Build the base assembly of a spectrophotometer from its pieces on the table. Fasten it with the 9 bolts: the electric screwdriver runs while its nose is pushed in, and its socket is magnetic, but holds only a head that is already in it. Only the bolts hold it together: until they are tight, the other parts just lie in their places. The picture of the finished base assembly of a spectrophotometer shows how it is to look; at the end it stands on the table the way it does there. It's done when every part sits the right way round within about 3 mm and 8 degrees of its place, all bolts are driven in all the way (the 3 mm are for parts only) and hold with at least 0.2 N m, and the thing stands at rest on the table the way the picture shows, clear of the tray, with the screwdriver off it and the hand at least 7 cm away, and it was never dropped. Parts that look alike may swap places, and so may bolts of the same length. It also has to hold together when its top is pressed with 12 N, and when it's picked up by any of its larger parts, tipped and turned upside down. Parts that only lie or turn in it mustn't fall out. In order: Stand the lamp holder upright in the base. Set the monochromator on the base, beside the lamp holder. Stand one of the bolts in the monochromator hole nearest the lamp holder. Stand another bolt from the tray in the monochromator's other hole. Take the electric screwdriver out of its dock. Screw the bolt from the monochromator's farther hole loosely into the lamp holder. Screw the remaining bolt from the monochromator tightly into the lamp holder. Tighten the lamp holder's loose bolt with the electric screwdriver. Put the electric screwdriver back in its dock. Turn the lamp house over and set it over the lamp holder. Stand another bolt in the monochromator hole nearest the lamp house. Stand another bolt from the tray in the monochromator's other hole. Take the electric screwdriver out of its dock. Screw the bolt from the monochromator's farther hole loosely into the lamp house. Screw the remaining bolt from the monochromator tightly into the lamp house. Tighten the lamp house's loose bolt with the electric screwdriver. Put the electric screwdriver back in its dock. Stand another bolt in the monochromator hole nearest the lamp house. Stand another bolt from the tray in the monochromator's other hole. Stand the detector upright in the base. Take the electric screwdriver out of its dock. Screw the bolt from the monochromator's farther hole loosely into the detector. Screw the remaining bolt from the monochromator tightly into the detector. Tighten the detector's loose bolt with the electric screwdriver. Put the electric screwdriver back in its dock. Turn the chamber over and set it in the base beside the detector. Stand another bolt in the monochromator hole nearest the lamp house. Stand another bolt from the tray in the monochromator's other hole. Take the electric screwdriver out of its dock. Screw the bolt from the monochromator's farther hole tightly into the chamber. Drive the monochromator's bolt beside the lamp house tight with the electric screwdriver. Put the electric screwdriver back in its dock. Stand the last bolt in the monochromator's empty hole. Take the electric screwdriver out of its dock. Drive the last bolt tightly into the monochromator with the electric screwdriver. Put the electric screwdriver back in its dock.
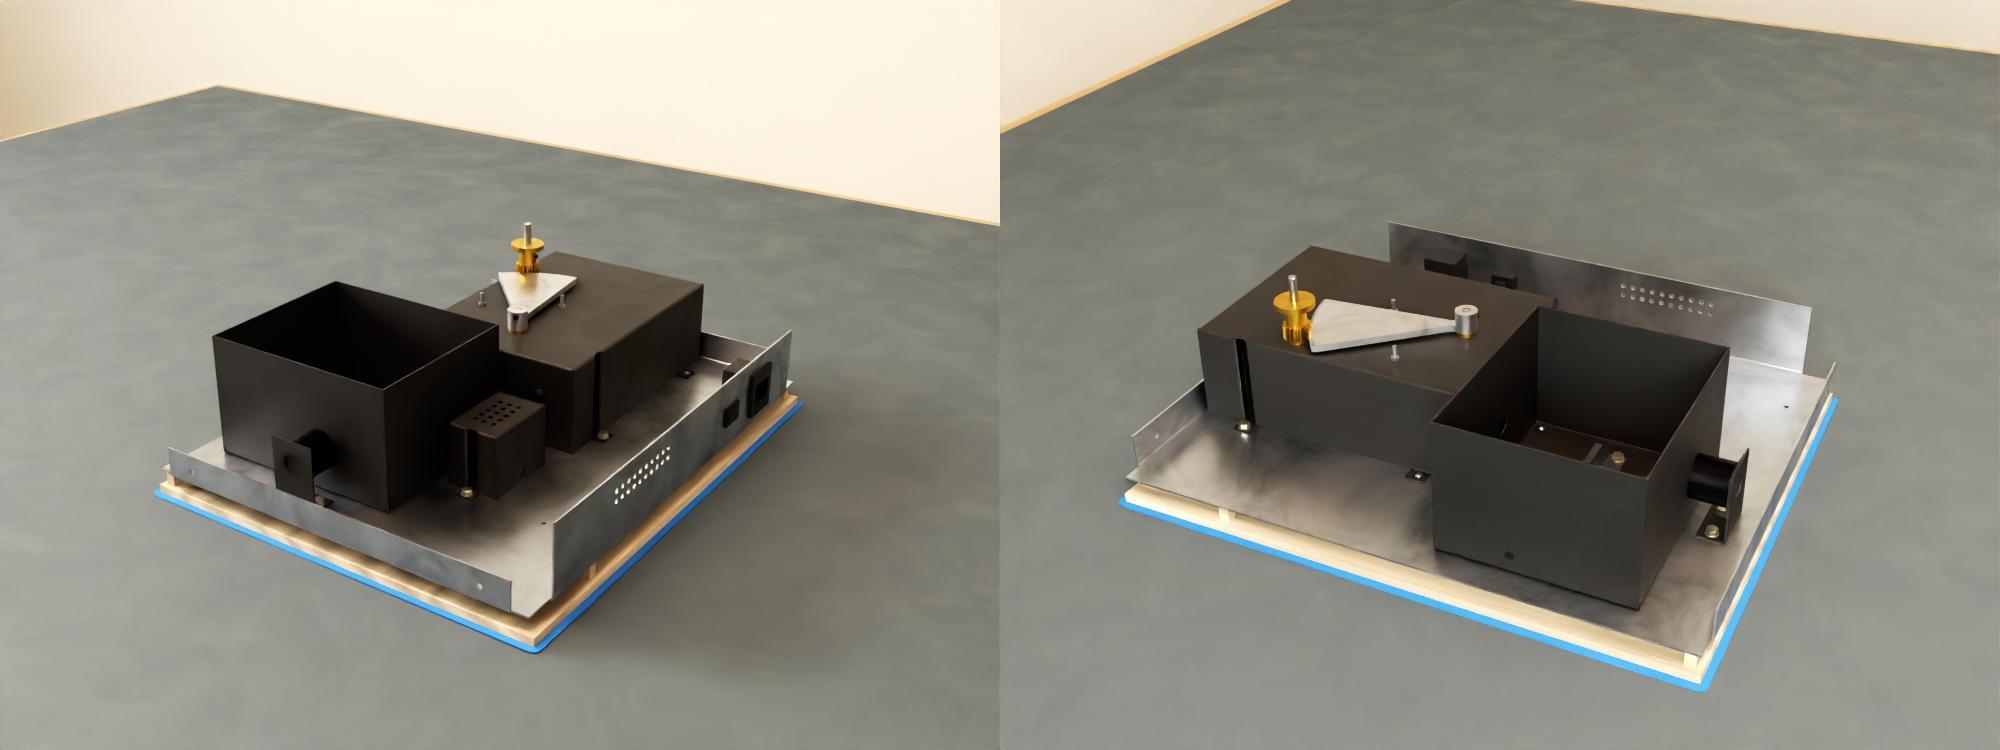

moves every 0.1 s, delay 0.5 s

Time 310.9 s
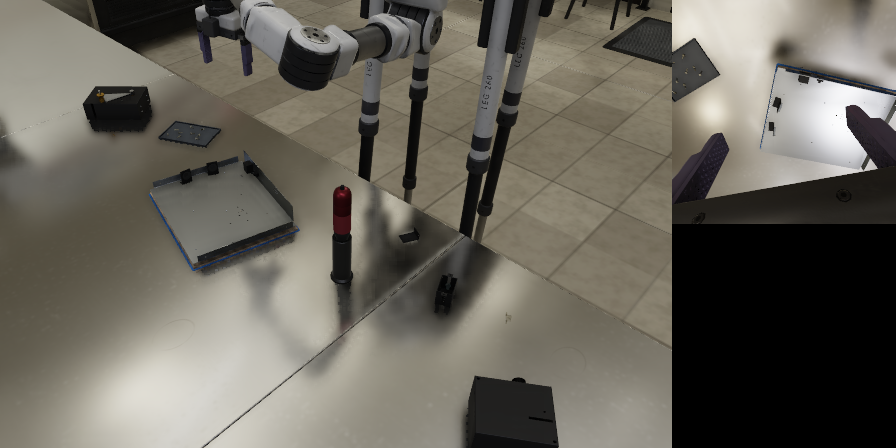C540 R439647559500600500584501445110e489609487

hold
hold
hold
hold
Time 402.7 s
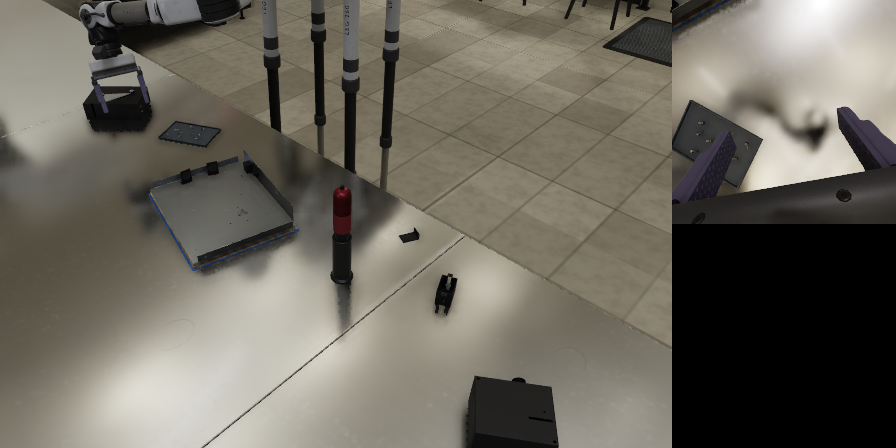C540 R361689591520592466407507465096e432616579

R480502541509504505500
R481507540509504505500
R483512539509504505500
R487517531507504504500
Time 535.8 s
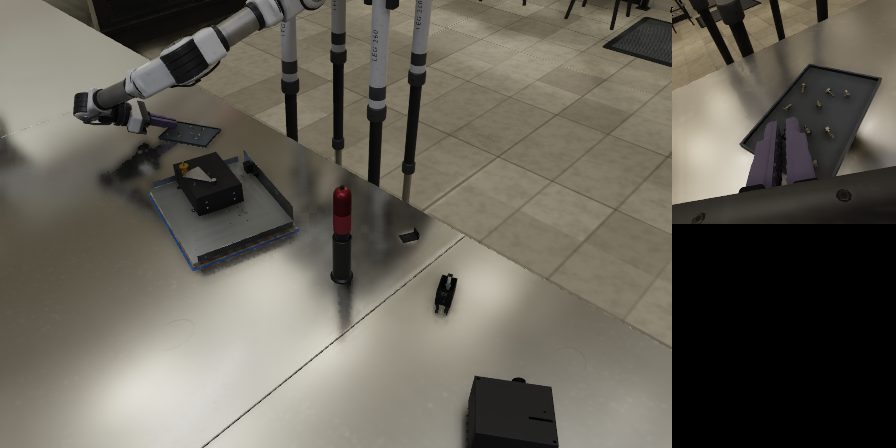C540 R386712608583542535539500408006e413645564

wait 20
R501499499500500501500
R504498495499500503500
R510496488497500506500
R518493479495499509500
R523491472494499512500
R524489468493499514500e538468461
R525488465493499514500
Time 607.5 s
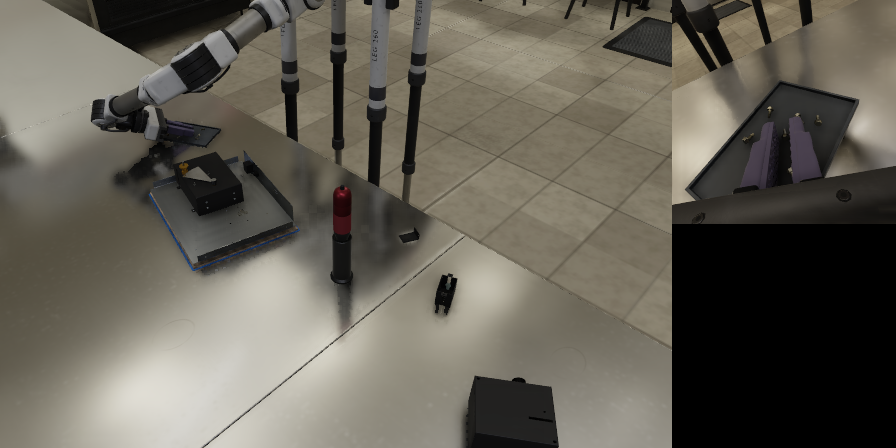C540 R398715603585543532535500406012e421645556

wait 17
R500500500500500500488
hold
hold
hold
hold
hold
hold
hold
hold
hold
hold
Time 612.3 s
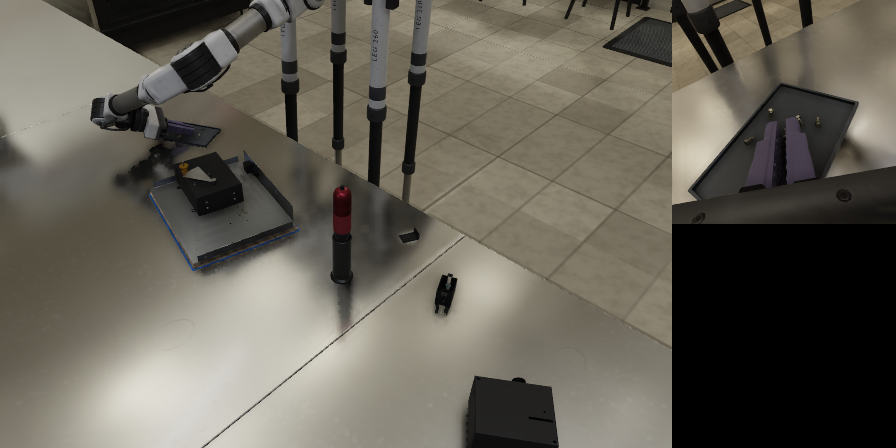C540 R398714603585543532535500406006e421644555

hold
hold
hold
hold
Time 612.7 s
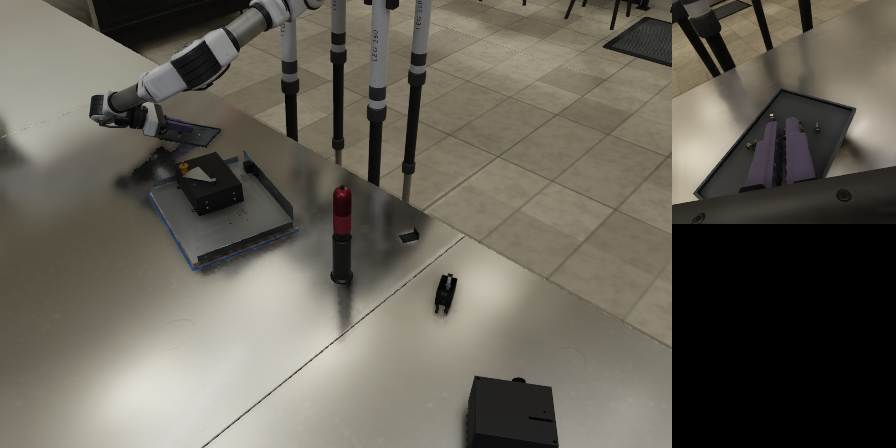C540 R398712603585543532535500406006e422643554

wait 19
R500499498497499501500
R500497496494497503500
R500493492488494506500
R499491487482490509500
R498491484478487511500
R497493482476484512500
R497494480475482512500e519461484
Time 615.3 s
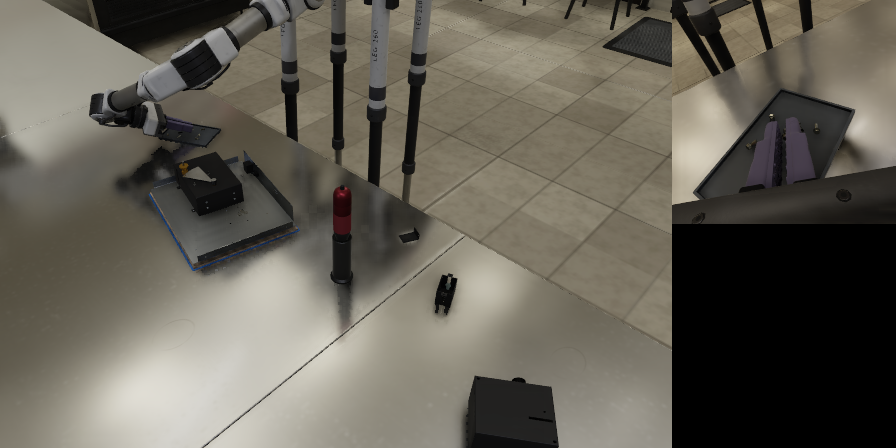C540 R398712602584544532536499407006e422642554

R498495479476481511500
R498496479478479511500
R499497479480477510500
R499495478481476509500e521468493
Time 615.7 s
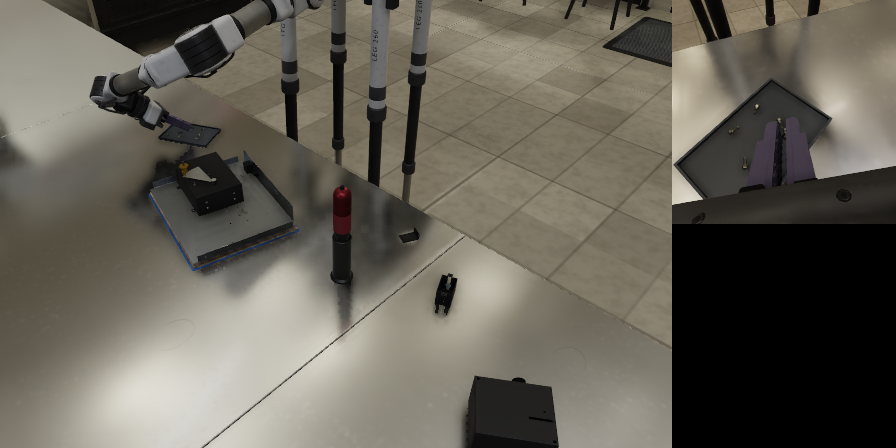C540 R398708596571564529552478418006e428631547

R499494478482474508500
R499493478484473507500
R500493477486472506500
R501494477487471504500
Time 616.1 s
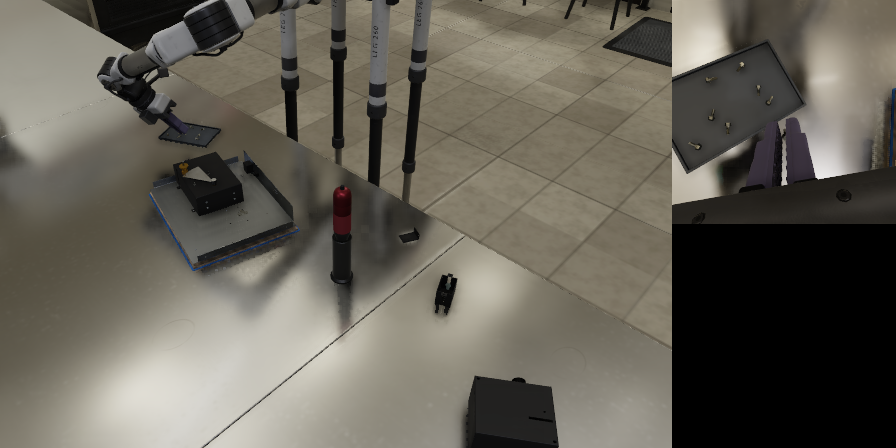C540 R397706587552583521578465448006e437616540

R500494477487470503500e519489496
R500494477488469502500
R501493476490469501500e516492497
R501493476491469499500e518500494
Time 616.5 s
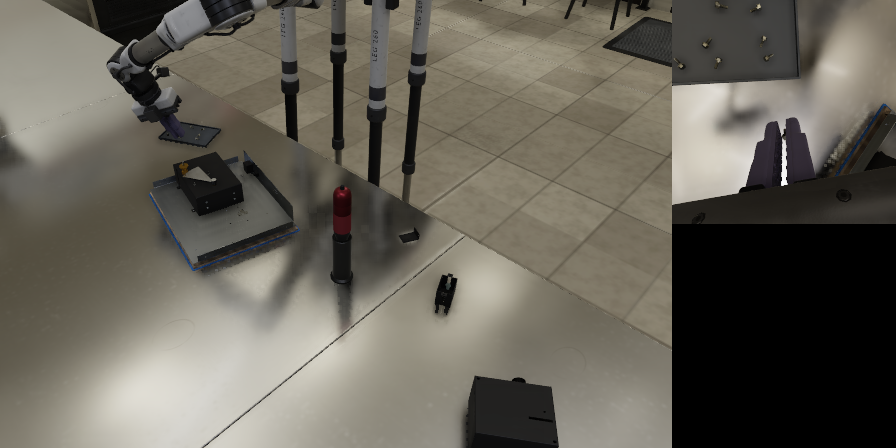C540 R397704579536592515593466487006e446603538

R501493476492468499500e517502494
R502493476492468498500
R502493477492469497500e510496499
R502494478493469497500e512505497
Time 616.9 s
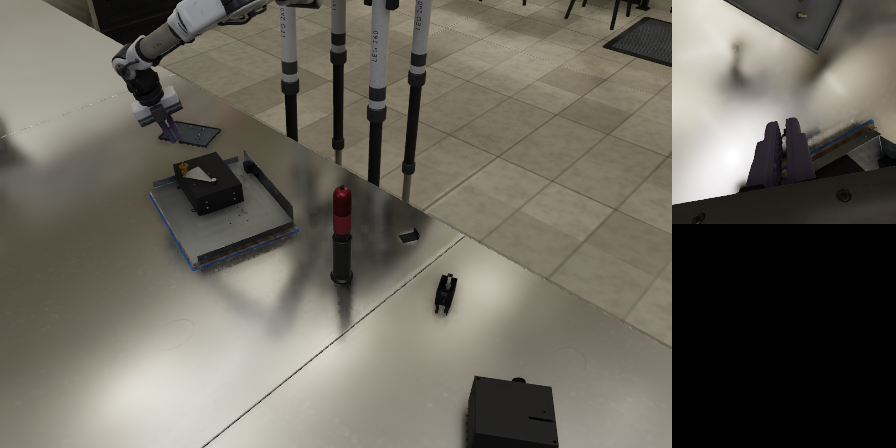C540 R397701567525596511587473541006e454596536

R502494477493468497500
R502494476493468496500
R502494477494469496500
R502497477494468497500e510505496
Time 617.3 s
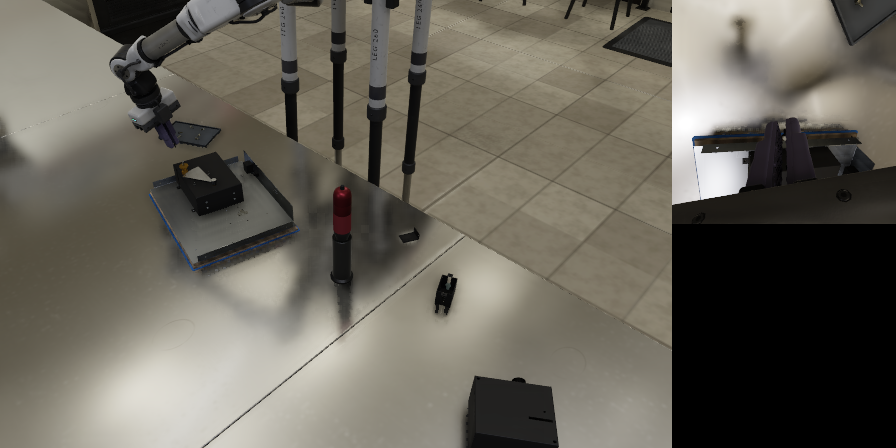C540 R398698557522597510556479580006e461595535

R502500477493468498500e512510495
R502508478493470499500
R501515480494473500500
R500522484496479500500
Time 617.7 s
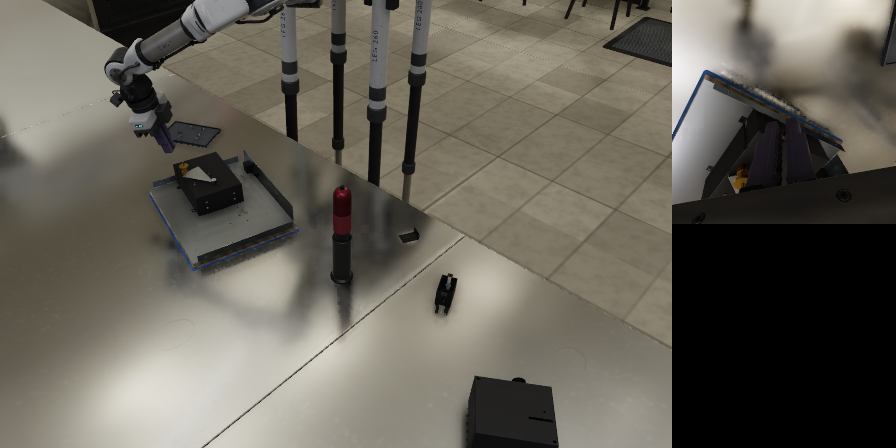C540 R399695547523597511511486598006e464594534

R500527489497486500500
R500524495498493500500
R500517499
R500509500
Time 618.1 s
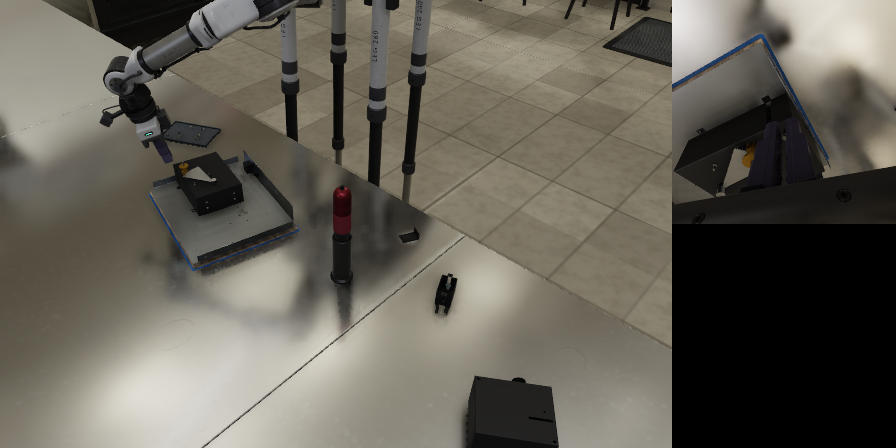C540 R400697537520597512465495594006e468597533

hold
hold
hold
hold
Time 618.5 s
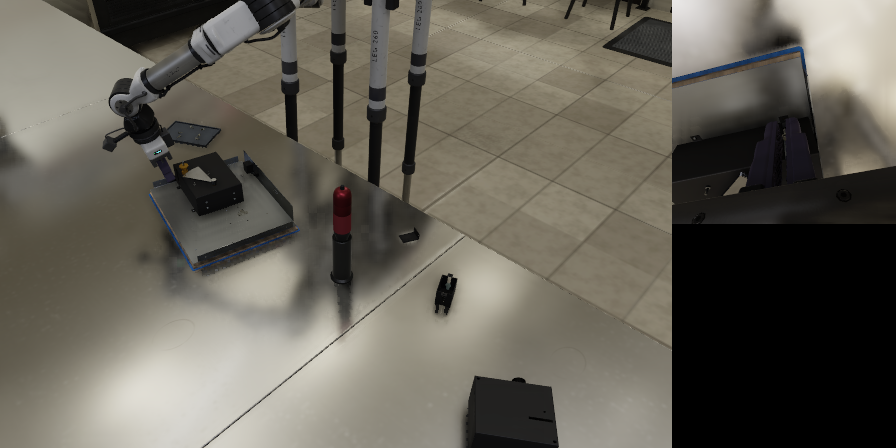C540 R400707533518598512448499586006e467602532

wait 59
R501501500
R501503500
R502505501500500501500
R503506501
R503506501500500501500
R502505500
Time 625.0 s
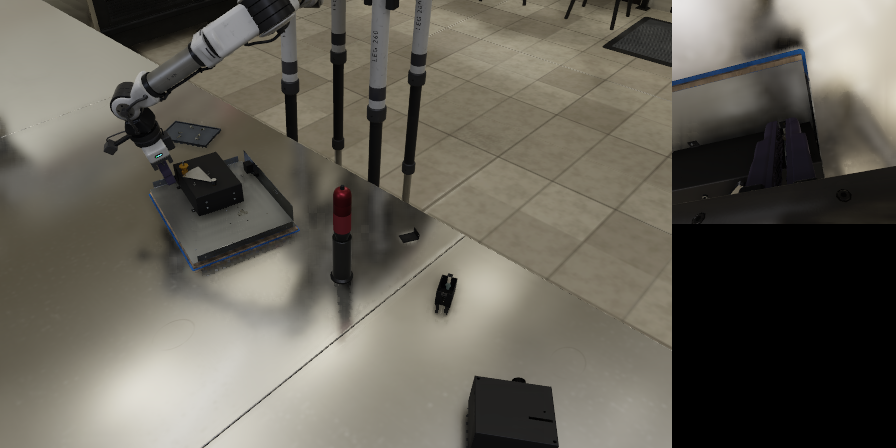C540 R400708533518598512449499586006e467603532

R502503500
R501502501
hold
hold
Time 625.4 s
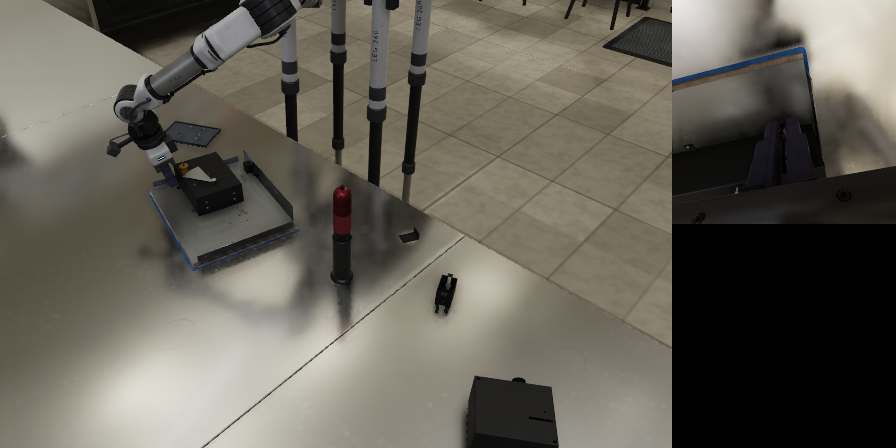C540 R401710533517598512449498586006e467604532

hold
hold
hold
hold
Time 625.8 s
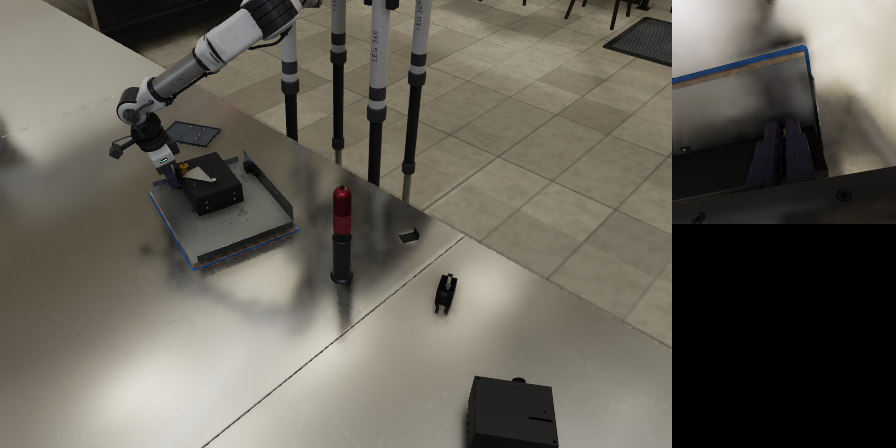C540 R402712533516598512449498586006e468605531

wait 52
R501500500
hold
hold
hold
hold
hold
hold
hold
hold
hold
hold
hold
hold
hold
hold
R500501501
R500503501
R500505500
R500506499
R500504500
hold
hold
hold
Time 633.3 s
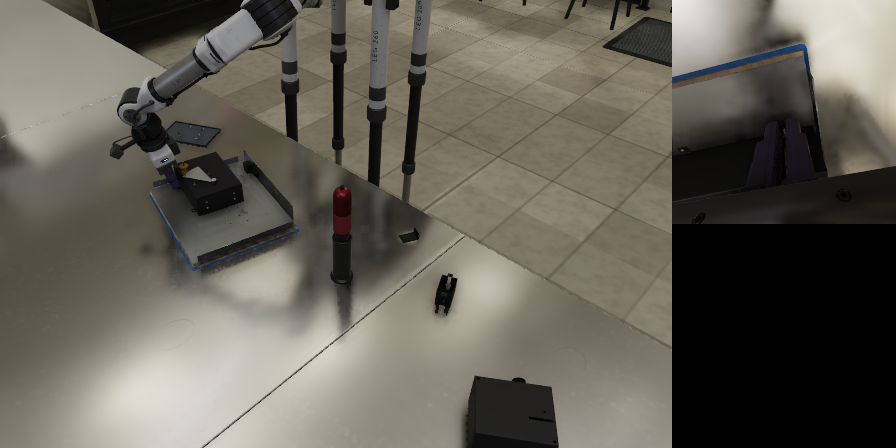C540 R402712534516598512449498586006e468605531

hold
hold
hold
hold
hold
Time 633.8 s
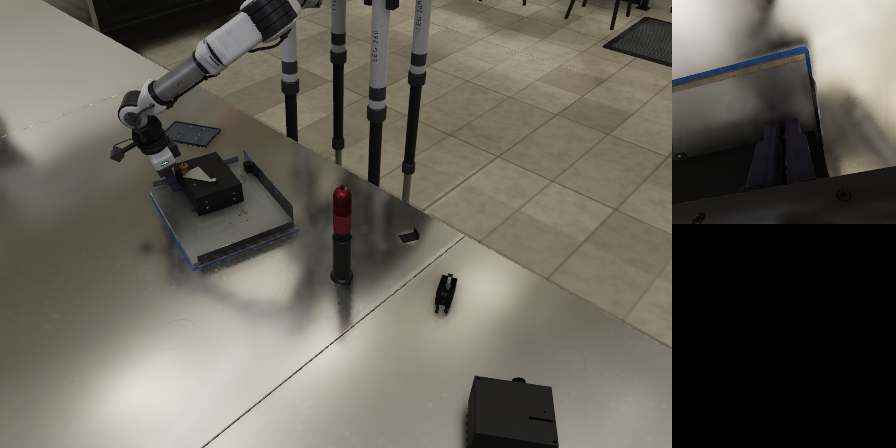C540 R402714534516598512449498586006e468606531

hold
hold
hold
hold
hold
hold
R500501500500500501515
R500501500500500501506
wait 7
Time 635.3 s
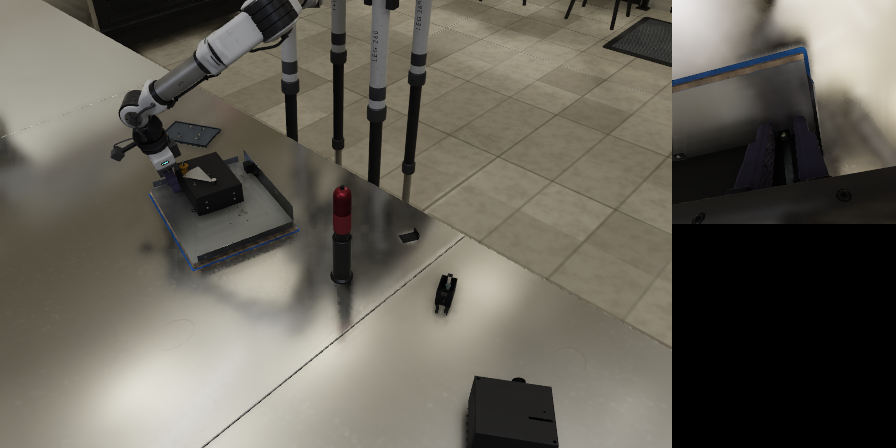C540 R402714534515598512449497586021e468606531

hold
hold
hold
hold
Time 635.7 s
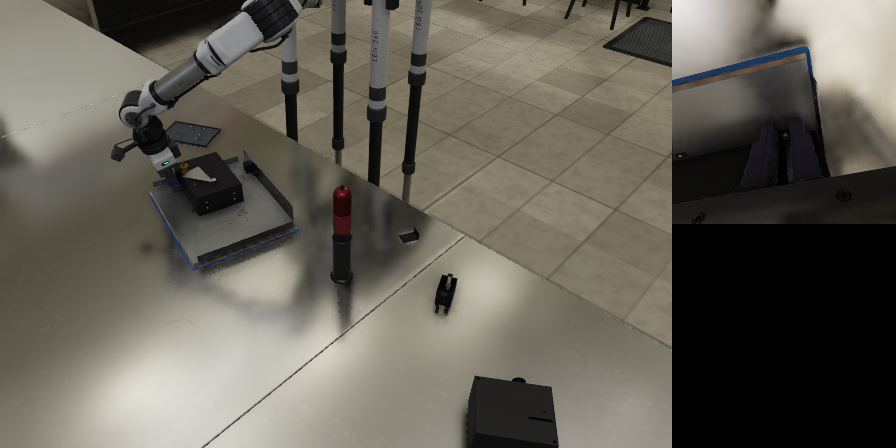C540 R402714534515598512449498586013e468606531

hold
hold
hold
hold
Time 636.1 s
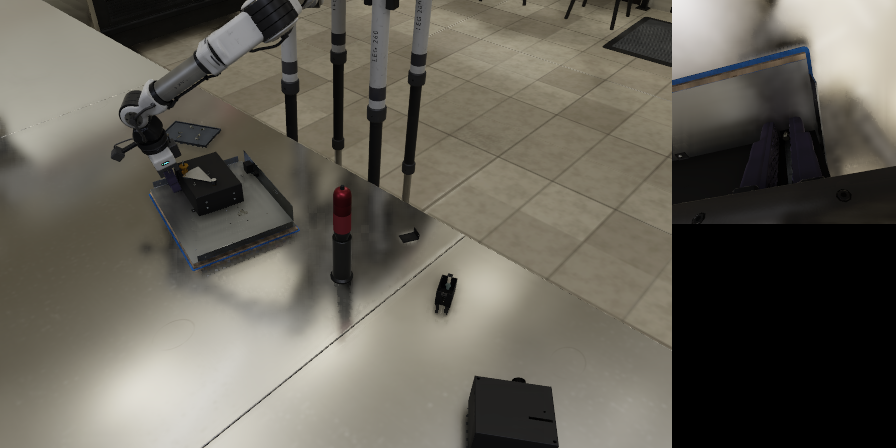C540 R402714534515598512449498586013e468606531

hold
hold
hold
hold
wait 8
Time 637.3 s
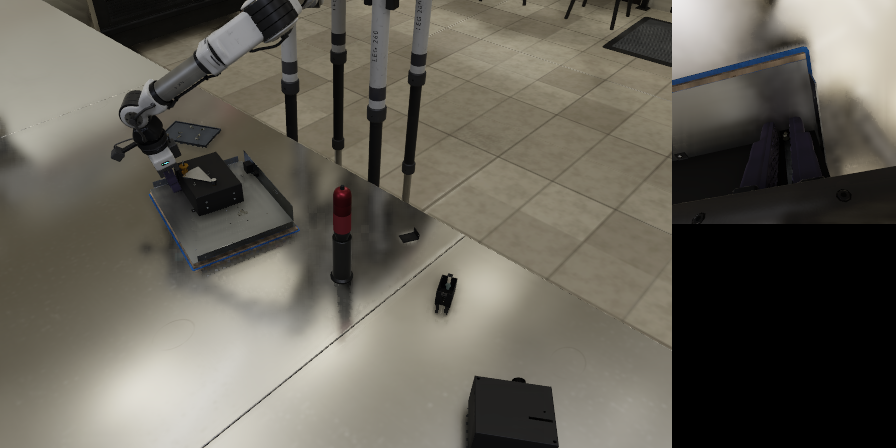C540 R402714534515598512449498586013e468606531

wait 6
R500500500
R500497500
R500492500
R500490500e499491500
hold
hold
hold
hold
hold
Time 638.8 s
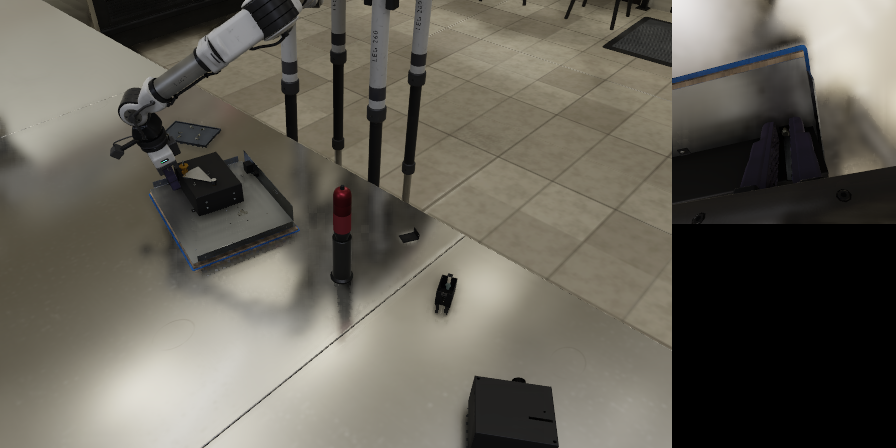C540 R402712534515598512449498586012e468605531

hold
hold
hold
hold
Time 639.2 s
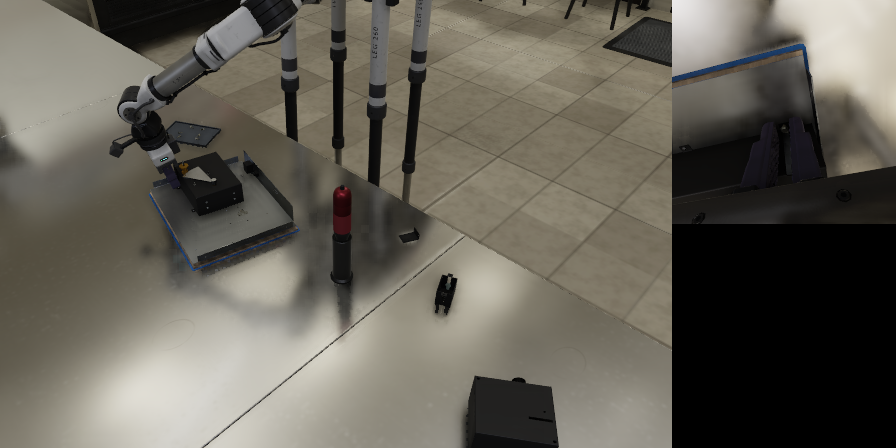C540 R402711534515598512449497586012e468603531

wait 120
R500498500
R498495499
R498488498500500500540
R498479497500500500540
R502471495500500500540
R509467491500500500540
R518466486500500500540
R525468482500500501538e533483502
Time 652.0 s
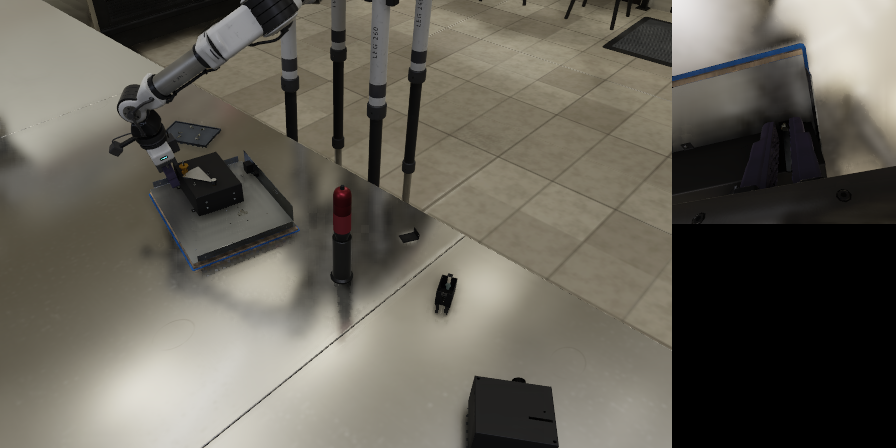C540 R402710534515598512449498586012e468603531

R530472480500500501500e540492501
R532476478499501502500
R534480477e539496505
R536482474499501501500e541503505
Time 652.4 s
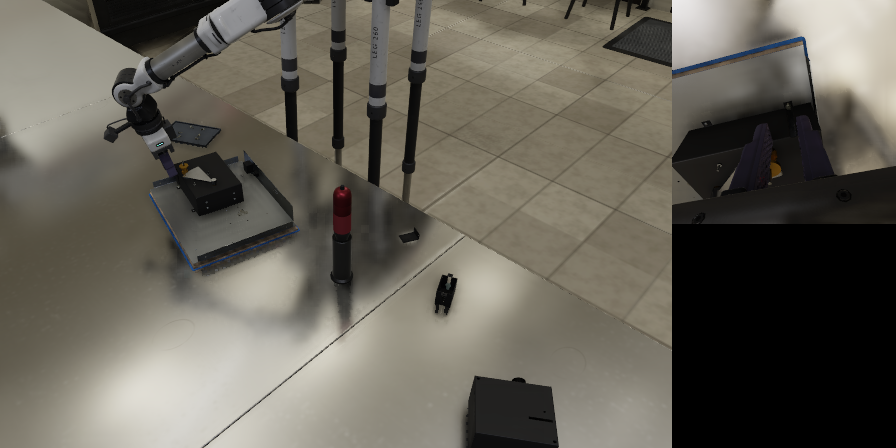C540 R402700532515598512449498586025e472596532

R537484473499500502500
R538485472499500502500
R538485472499501501500
R538485472499501501500
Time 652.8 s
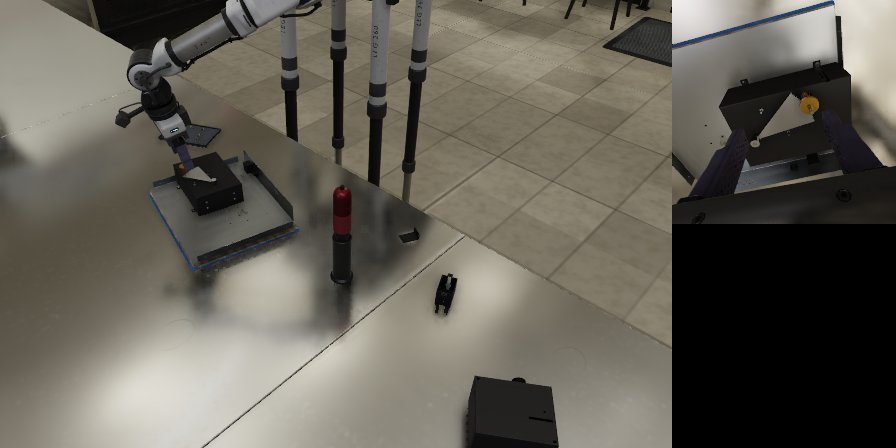C540 R414687524513598511449497586070e488590534

R537486473499501501500e531508509
R537486475499500502500
R537487475499500502500
R538486474498501501500
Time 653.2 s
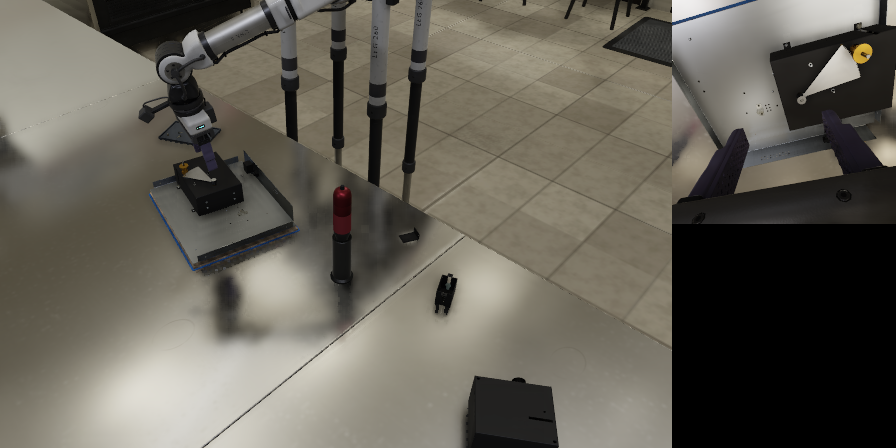C540 R432678511510599509450497587070e505589537

R538486475498501501500
R538485474
R537484474499500502500
R537485473499501502500
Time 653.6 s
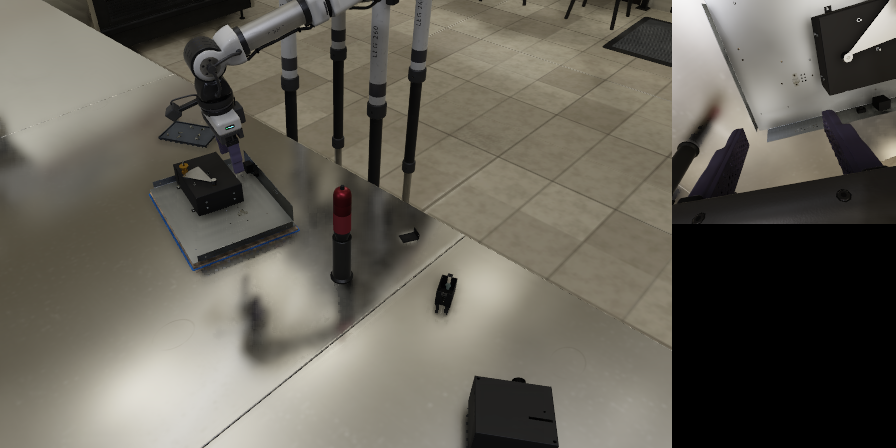C540 R448672500508599507451497587070e518590542

R537486473499501502500
R537487473
R537488472498500501500
R537490473498501501500
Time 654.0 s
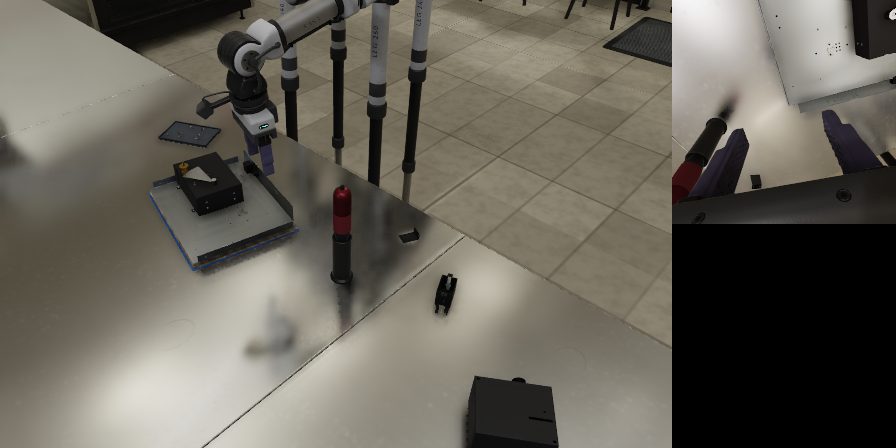C540 R465665489506600505452498588070e526589547

R536493474498501501500
R534496476499500502500
R529498480499500501500
R520499487
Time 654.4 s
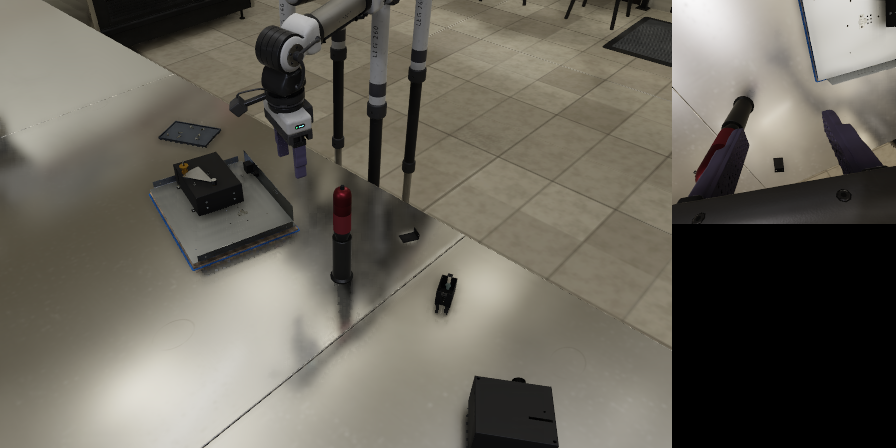C540 R482659477503600504453498588070e530590550

R511500493499501500500
hold
hold
R500500500
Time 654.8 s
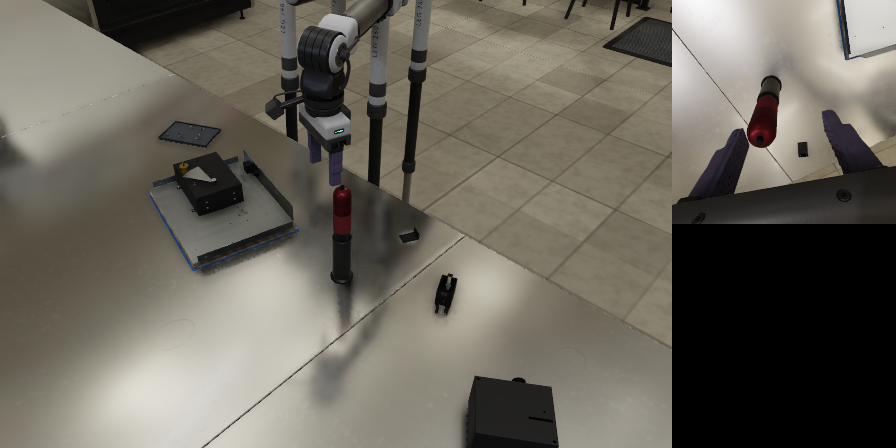C540 R498655466500600502454498589070e531593549

hold
hold
hold
hold
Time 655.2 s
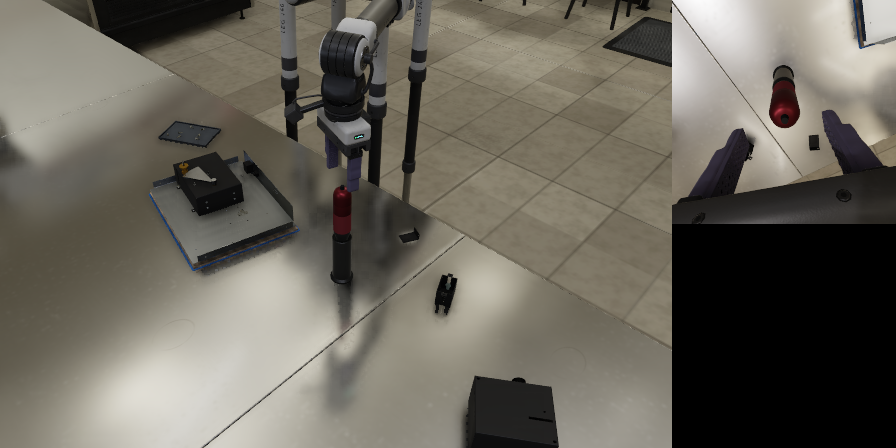C540 R504655462500600501454499589070e531594548

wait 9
R500502500
R500504500
R500510501
R500516501
R501524500
R500530500499500500500
R499532500
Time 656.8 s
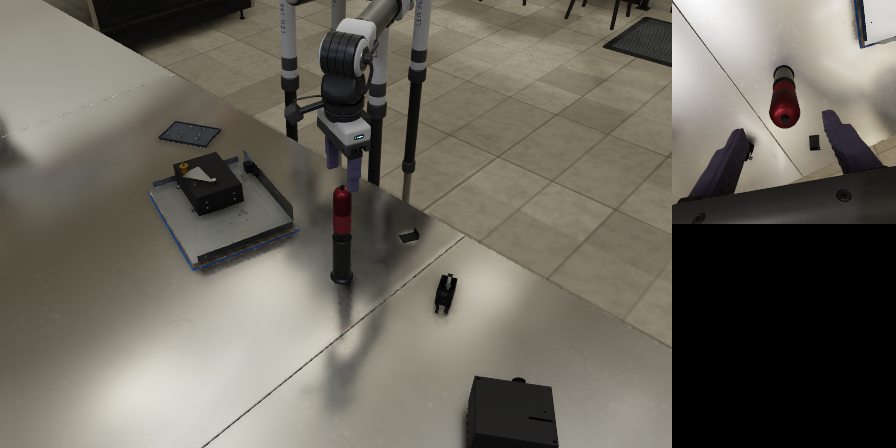C540 R504656462500600501455499589070e531594548

R498530500
R499525500
R500518501
R501510501
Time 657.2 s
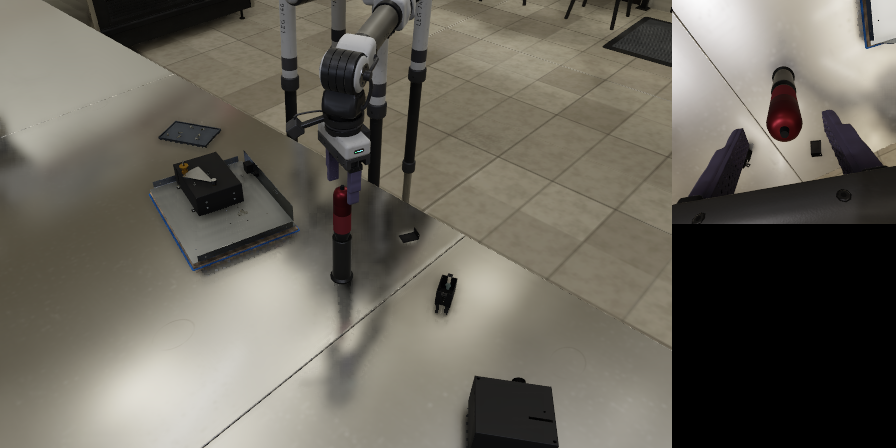C540 R504664462500600501454499589070e531598548

R501505500
hold
hold
hold
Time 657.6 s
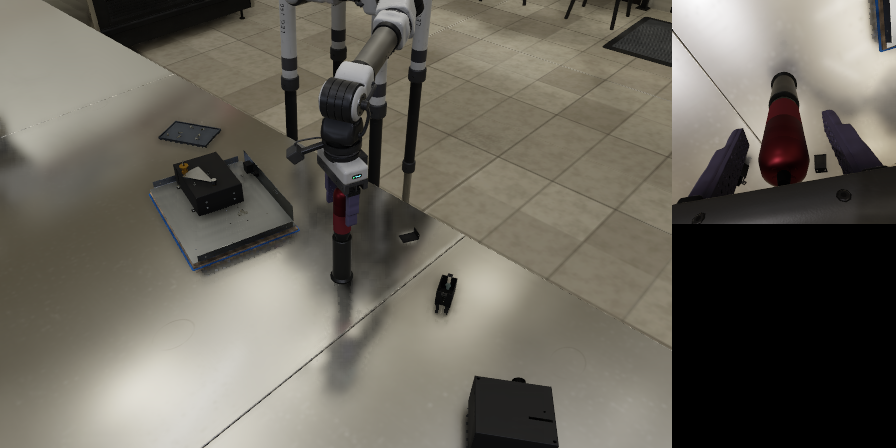C540 R503676462500600500455500589070e532604547

hold
hold
hold
hold
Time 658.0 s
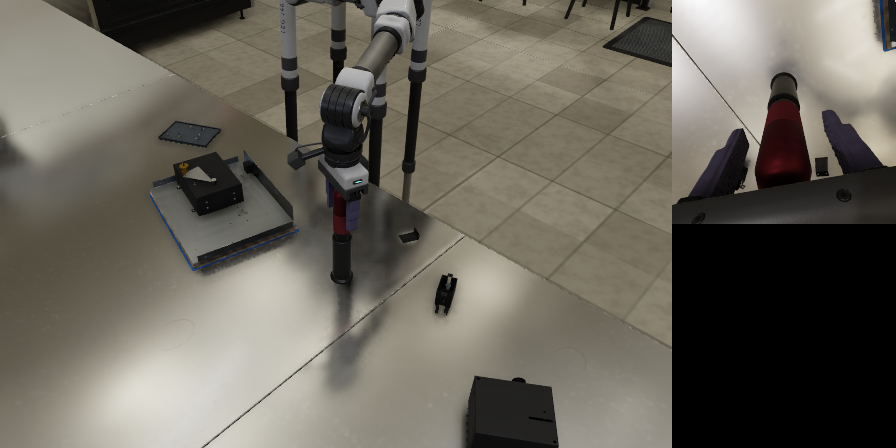C540 R504678463500600500454500589070e533605547

hold
R500500500500500500460
R500500500500500500460
R500500500500500500460
hold
hold
R500500500500500500460
R500500500500500500460
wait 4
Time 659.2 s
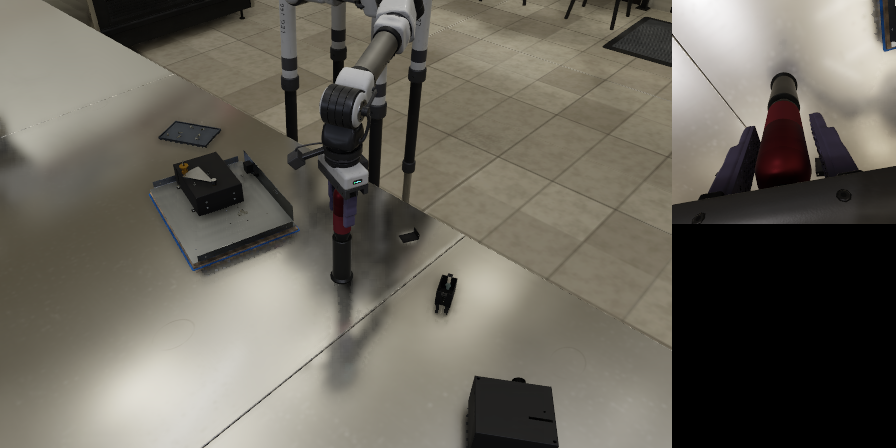C540 R504678463500600500454500589040e533605547

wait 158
R500496500
R500489500
R501477500
R501468500
R500463499
R500462499
R500461500
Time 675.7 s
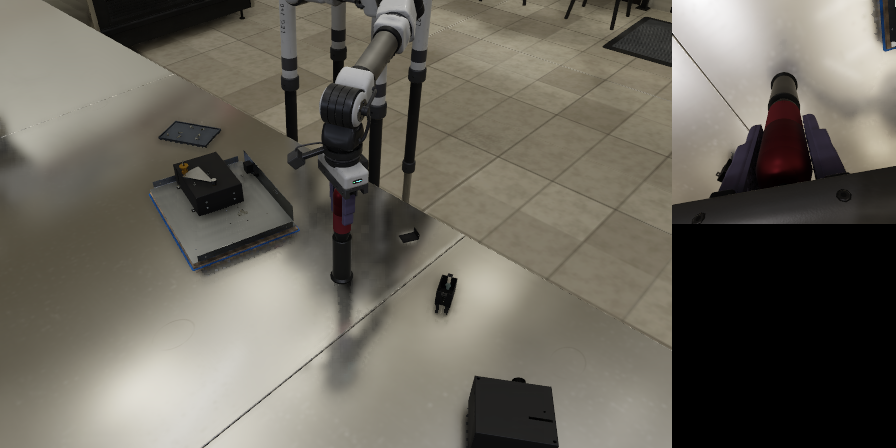C540 R504678462500600500455500589036e533605547

R499462501
R494468504500501500500
R487475509500503500500
R479484515500505500500
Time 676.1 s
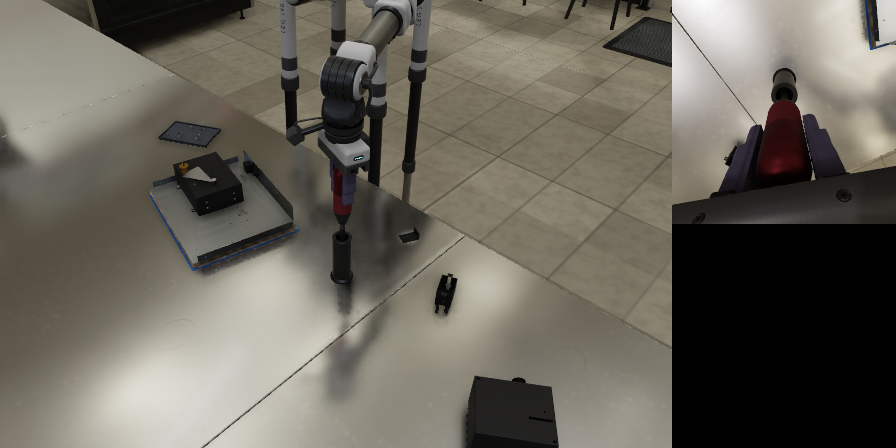C540 R504664462500600500455500589036e532599548

R471491519500507500500
R466496523501508500500
R465497525501509500500
R465498526500509500500
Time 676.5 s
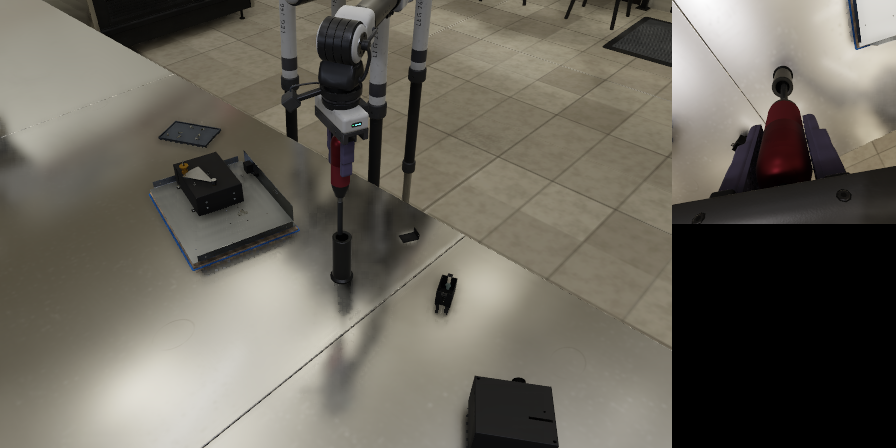C540 R502649464500600500456500590036e531592549

R464498526500509500500e502505499
R464500526501509500500
R464502526501508500500
R463501526500508500500
